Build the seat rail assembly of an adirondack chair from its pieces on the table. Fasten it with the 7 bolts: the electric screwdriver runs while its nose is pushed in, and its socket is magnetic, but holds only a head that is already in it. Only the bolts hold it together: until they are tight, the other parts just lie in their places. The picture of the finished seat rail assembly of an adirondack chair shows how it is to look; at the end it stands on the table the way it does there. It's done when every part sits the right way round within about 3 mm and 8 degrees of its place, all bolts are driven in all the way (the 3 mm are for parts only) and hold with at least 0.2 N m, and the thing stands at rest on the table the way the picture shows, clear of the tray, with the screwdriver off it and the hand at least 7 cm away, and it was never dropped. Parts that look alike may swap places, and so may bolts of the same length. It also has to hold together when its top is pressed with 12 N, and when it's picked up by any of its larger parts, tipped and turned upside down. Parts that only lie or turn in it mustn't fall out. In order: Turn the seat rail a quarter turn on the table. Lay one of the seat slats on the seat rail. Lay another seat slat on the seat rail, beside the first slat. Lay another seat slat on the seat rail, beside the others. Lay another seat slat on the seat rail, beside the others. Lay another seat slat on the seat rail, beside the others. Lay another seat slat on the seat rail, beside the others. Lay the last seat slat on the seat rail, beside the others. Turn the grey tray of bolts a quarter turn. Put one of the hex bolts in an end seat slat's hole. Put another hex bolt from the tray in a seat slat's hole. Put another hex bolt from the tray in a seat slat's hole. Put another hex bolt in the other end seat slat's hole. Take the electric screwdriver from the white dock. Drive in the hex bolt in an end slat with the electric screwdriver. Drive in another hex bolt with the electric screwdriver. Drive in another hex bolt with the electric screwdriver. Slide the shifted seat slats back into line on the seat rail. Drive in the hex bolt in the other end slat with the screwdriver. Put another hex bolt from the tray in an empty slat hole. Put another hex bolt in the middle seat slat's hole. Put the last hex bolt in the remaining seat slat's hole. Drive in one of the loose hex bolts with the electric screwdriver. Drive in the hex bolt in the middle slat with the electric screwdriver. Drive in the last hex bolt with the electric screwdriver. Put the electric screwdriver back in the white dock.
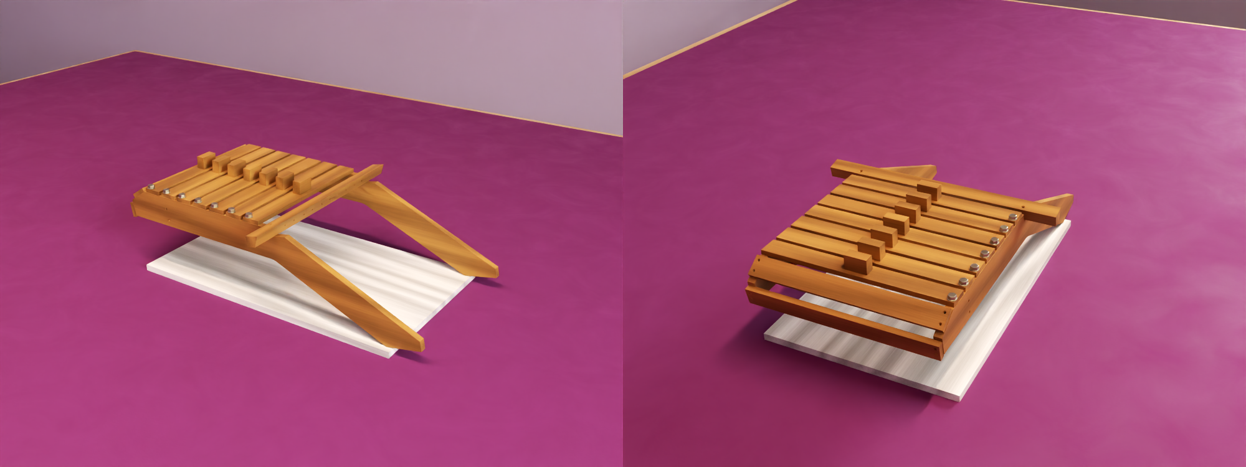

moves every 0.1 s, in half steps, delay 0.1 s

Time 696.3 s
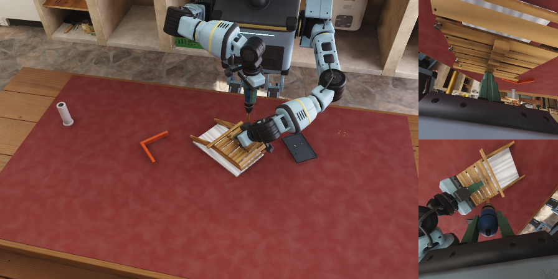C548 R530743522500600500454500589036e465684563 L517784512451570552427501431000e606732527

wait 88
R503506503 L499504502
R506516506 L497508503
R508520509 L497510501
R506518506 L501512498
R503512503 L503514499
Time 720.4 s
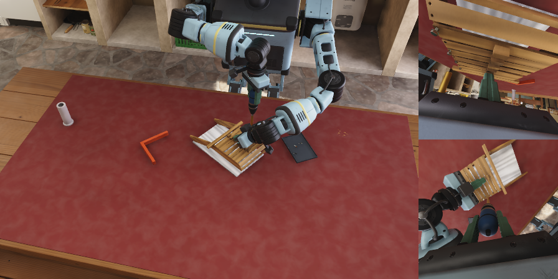C548 R535742519500600500454500589036e470685561 L517786512451570553427501431000e605733528

R506500487 L521490479
R501500496 L523494474
L520502477
L516504482
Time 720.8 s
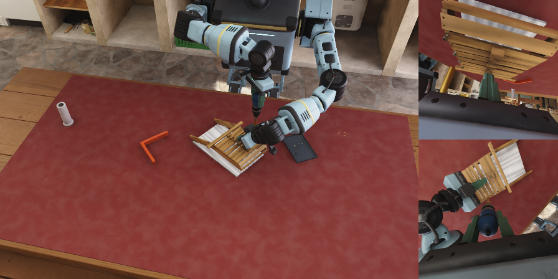C548 R537742516500600500454500589036e474686560 L521783508451570552427501431000e607732527

hold
L503502499
L500502500
hold
hold
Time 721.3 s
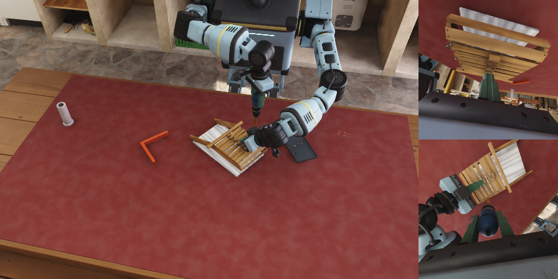C548 R537742515500600500454500589036e474686560 L523784505451570552427501431000e607732527

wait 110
R502500501 L500502500
R506508502 L503506499
R508516500 L505510497
R506518500e507504498 L505512497
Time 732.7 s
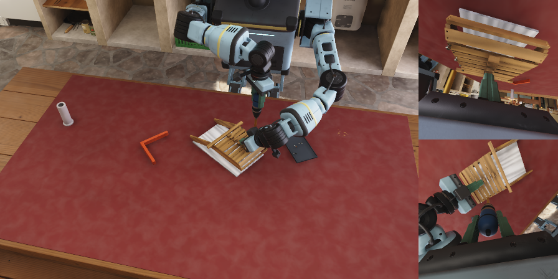C548 R537743516500600500454500589036e474687560 L523784505451570552427501431000e607733527

R503516499 L503514499
R500510500 L504518501
R500508500 L506522502
R501508498
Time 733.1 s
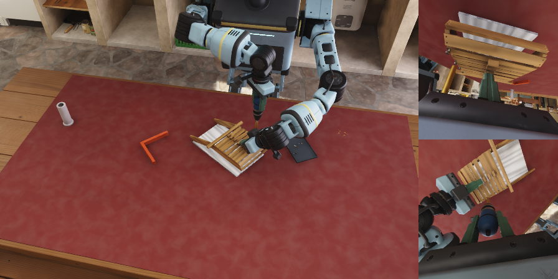C548 R538747516500600500454500589036e475688559 L524785505450569552427500431000e607734528

R499506497
R500502500 L504522501
hold
R500504500
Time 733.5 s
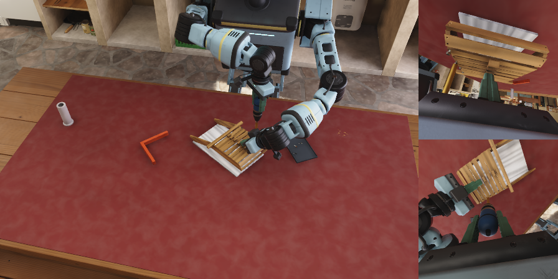C548 R538748516500600500454500589036e475689559 L524785505450569553427500431000e607734528

R500506500
R500510500
R500512500
hold
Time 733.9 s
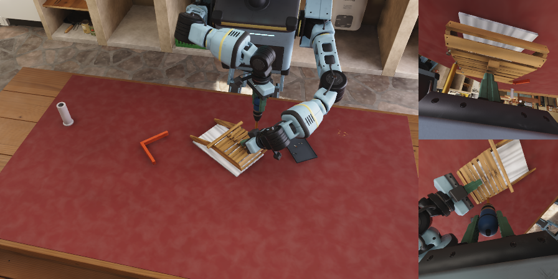C548 R538748516500600499454501589036e475689559 L524785505450569553427500431000e607734528

R500510500
hold
hold
R501508498
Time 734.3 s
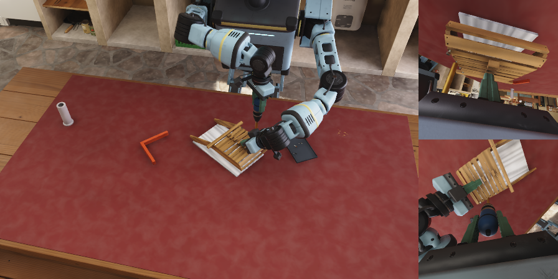C548 R538749516500600499454501589036e474689559 L524785505450569553427500431000e607734528

R501510498
hold
hold
hold
